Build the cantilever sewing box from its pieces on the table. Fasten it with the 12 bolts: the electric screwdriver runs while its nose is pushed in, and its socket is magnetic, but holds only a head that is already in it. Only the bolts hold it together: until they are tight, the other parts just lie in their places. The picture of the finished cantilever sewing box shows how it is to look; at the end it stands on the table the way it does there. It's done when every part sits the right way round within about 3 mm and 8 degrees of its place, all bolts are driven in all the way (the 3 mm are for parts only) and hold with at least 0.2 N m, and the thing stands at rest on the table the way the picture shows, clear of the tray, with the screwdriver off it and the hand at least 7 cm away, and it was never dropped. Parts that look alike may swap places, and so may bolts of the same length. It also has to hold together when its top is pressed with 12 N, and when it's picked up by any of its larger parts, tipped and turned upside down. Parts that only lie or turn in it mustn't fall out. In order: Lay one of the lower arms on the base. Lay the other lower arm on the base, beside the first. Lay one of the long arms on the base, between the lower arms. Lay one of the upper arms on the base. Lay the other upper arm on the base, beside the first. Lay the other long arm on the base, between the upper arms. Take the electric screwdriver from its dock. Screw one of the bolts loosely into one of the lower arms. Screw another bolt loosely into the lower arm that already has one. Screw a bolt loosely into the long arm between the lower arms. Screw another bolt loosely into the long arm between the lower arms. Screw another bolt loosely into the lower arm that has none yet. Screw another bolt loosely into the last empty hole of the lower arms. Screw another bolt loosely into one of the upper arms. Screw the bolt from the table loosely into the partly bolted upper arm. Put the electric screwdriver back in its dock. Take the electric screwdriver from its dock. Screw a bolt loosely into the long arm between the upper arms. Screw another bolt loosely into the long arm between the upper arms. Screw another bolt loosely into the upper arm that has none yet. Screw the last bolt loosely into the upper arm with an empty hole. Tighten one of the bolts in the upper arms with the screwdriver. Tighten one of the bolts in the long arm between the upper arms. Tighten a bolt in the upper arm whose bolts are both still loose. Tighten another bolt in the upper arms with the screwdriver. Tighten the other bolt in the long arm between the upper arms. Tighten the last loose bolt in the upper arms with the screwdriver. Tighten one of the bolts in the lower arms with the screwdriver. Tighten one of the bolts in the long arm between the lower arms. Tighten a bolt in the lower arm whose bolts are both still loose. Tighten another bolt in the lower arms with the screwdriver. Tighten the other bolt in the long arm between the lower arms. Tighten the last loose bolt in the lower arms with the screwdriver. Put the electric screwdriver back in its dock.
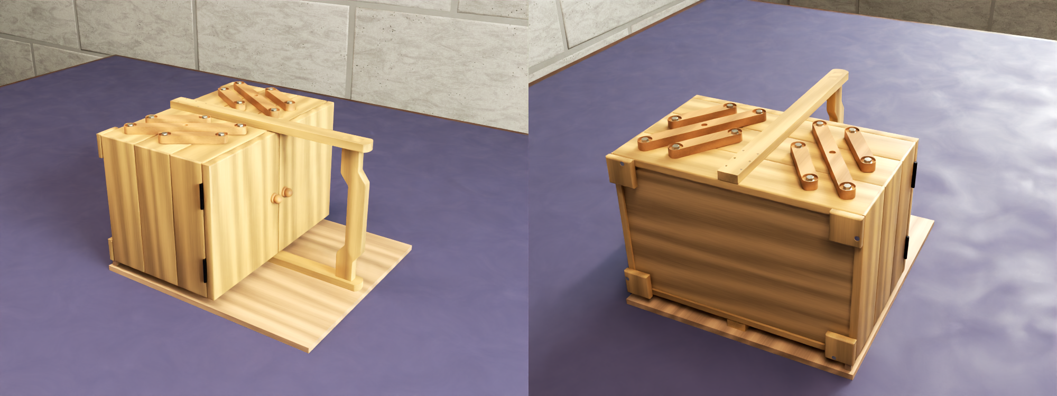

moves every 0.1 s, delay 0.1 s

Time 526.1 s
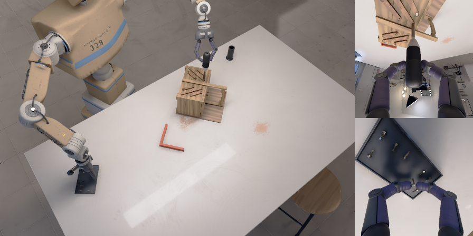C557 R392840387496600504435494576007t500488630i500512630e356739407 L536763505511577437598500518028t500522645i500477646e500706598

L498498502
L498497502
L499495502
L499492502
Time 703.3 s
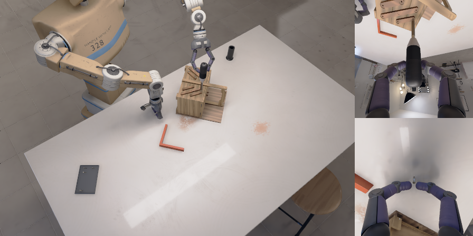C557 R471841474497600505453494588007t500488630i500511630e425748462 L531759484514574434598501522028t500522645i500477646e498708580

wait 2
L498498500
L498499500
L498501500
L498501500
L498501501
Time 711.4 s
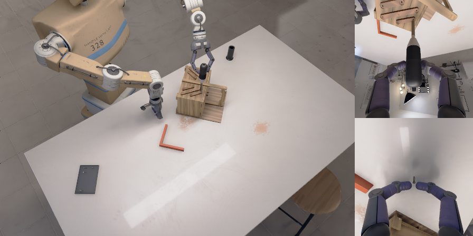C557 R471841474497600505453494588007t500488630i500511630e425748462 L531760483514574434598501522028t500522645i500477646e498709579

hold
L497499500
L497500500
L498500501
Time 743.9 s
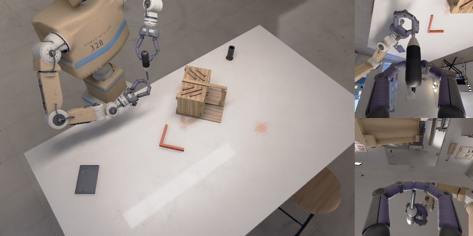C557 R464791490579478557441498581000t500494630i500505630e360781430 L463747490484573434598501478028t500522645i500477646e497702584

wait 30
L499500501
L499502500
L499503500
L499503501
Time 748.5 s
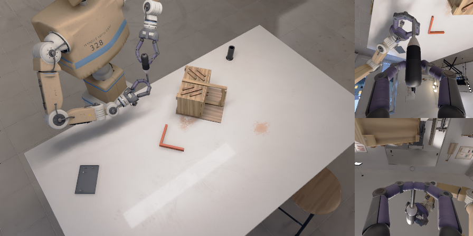C557 R464791490579478557441498581000t500494630i500505630e360781430 L462751490484573434598501478028t500522645i500477646e497704583

hold
L500499502
hold
hold
Rt500505496
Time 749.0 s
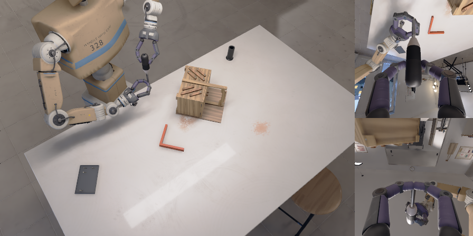C557 R464791490579478557441498581000t500494630i500505630e360781430 L462751490484573434598501478028t500522645i500477646e497704584

Ri500496499
Ri500495498
Rt500506495i500494497
hold
Rt500507494i500493496
hold
hold
hold
Ri500493497
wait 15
L499499501
L500500501
hold
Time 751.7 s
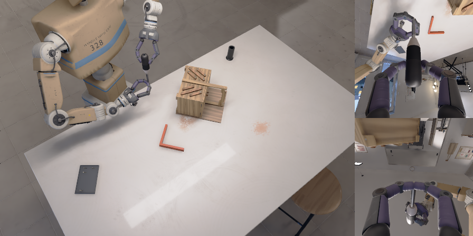C557 R464791490579478557441498581000t500494629i500505630e360781430 L462751490484573434598501478028t500522645i500477646e498705584

R499499501t500506495i500495498
Rt500502498i500498499
Rt500499500i500501500
Rt500497500i500503500
Rt500494500i500505500
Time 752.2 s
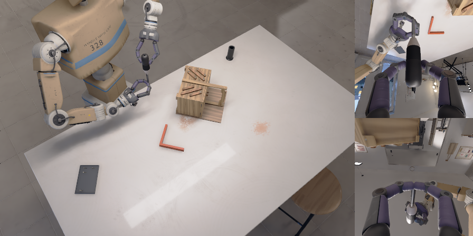C557 R464791490579478557441498581000t500493629i500506631e360781430 L463752490484573434598501478028t500522645i500477646e498705584

Rt500491501i500508500
Rt500491501
Rt500497500i500504500
hold
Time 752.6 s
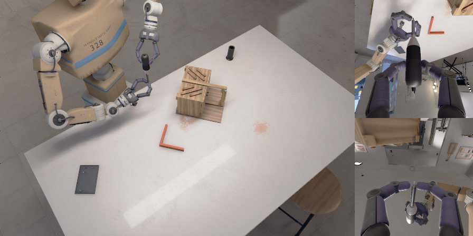C557 R464791490579478557441498581013t500483630i500514630e360781430 L463752490484573434598501478028t500522645i500477646e498705584

Rt500502500
hold
L499498502
R498498501
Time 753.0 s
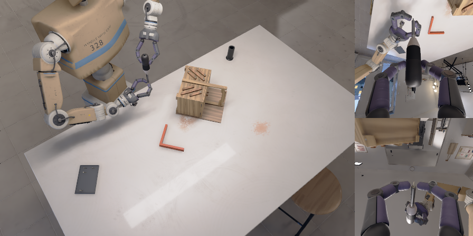C557 R464791490579478557441498581012t500485630i500514630e360781430 L462752490484573434598501478028t500522645i500477646e498705584

R494499498 L500497501
R489502494500500501500 L502497501
R481505485503499506500t500502499i500497499 L504497500
R474508475507498513500t500504498i500493497 L506498500500499500500
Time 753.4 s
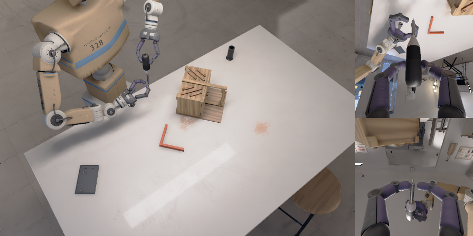C557 R461792487579479557441497581012t500485630i500514630e358780429 L463751490484573434598501478028t500522645i500477646e498705584

R473508465512498524500t500506496i500490495 L508498499
R474508458516499533500t500506497i500491496 L512498499500498500500
R475509456518501536500t500499502i500503503 L515499499
R475510456519503536500i500506504 L517499498499498500500
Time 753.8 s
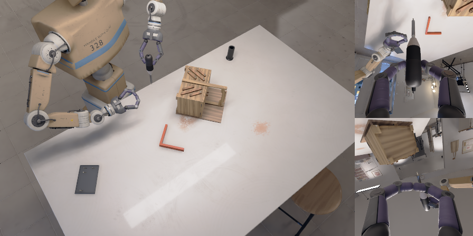C557 R449797471583500556449458575000t500491627i500505627e345769420 L468751489485573434598502480028t500522645i500477646e498705584

R475511457519506536500 L519498498499498500500
R475511459519508535500 L521498498499498500500
R476511458518511535500 L523498498499497500500
R477510458517513534500 L523498497500497500500
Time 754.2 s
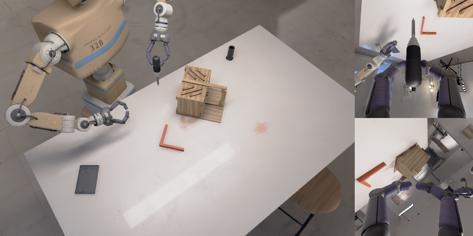C557 R435805450580532550497418557006t500488630i500511630e332748414 L478752486487573433599502483028t500522645i500477646e499707586

R476509458517516533500 L523499497500497499500e499498499
R475510457517519533500 L523499498
R476511459515521531500 L521498499499498500500
R476512460514523531500 L521498499499497500500
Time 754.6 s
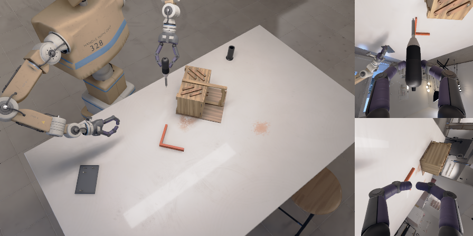C557 R425810433573554542544416532006t500488630i500511630e328739413 L487752485489573432599502486028t500522645i500477646e499707586

R476512459514525530500 L521499499500497500500
R476511459512528529500 L521498498500497500500
R476511460510529527500 L521498497499497500500
R475511460509530526500 L523498498
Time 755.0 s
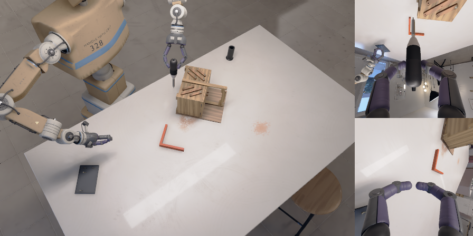C557 R412816413557578528582445485007t500488630i500511630e327735413 L498752482492573432600502491028t500522645i500477646e499708584

R475511460507533525500 L524498499499498499500
R477512459505534524500 L523497498499497499500
R477512459503535522500e518509494 L522497497500497500500
R476512458501536520500 L522498497500497500500
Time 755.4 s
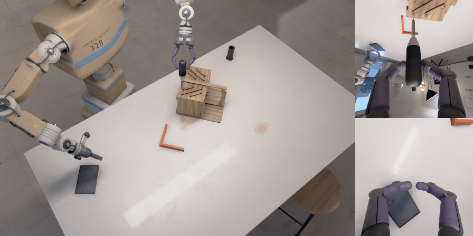C557 R400822395537592512576478438007t500488630i500511630e331737411 L509752481494572431600502494028t500522645i500477646e498707581

R477511458499536518500 L519498498
R477511457497538518500 L517499499499498500500
R477512458495538516500 L513503499499498500500
R479515461493536514500 L508506500
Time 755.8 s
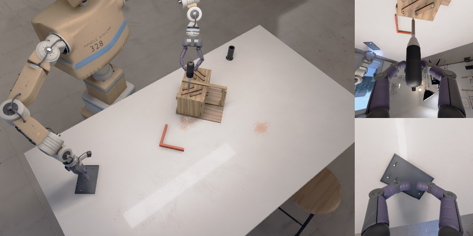C557 R391826378517598498541491409007t500488630i500511630e338740410 L516753479495572431600503496028t500522645i500477646e497707578

R484521472494527510500 L504507502
R491525483495517506500 L501506502
R496522493496507503500 L499504502
R499515500 L498502503
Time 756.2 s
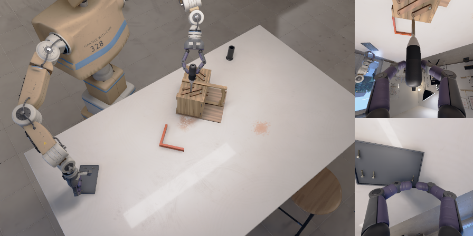C557 R385837366502599488508488401007t500488630i500511630e348747409 L518757478496572431600502497028t500522645i500477646e497710578

R500507502499500501500 L498501503
L499501502
hold
R500499502 L499500502
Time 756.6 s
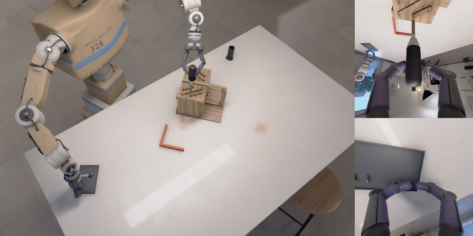C557 R385839366501599487508487401007t500488630i500511630e350748409 L518758478496572431600502497028t500522645i500477646e498711578

L498500503
L499500503
hold
L499499502
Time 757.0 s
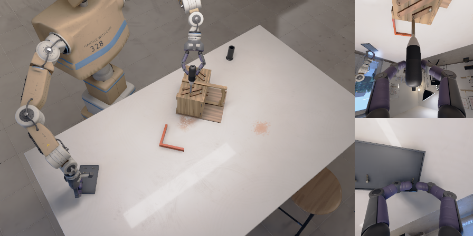C557 R385839366501599487508487401007t500488630i500511630e350748409 L518758479496572431600502497028t500522645i500477646e498711578

hold
hold
hold
hold
hold
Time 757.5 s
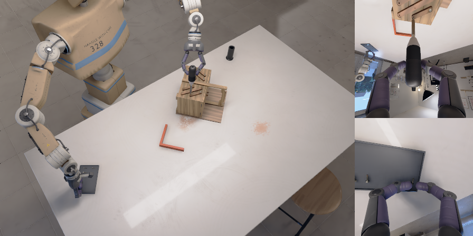C557 R385839366501599487508487401007t500488630i500511630e350748409 L518759479496572431600502497028t500522645i500477646e498711578

hold
hold
hold
hold
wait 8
